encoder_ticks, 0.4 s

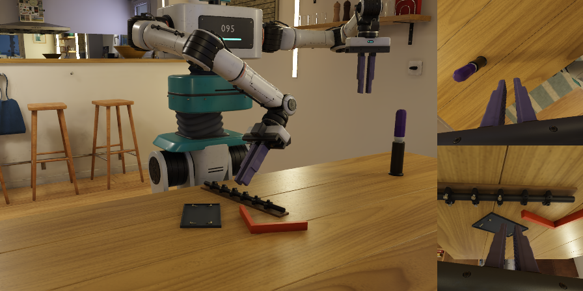R joints 81 -4 -120 85 -107 104 -1, 412 -120 73, 21 -68 -70, 98 15 15, 13. L joints 77 82 -61 116 -84 106 4, 359 399 286, 0 0 -100, -50 -87 0, 15. Torso joints 399. Base. Camera 1261 -707 379, -84 51 -20, 52 86 0
2972,2002,677,3012,829,3236,2042,13,2929,2983,1359,3371,1093,3251,2099,15,399,0,0,2048

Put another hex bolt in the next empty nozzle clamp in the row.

2992,2107,664,3002,804,3213,2141,13,2929,2983,1359,3372,1093,3252,2099,15,399,0,0,2048
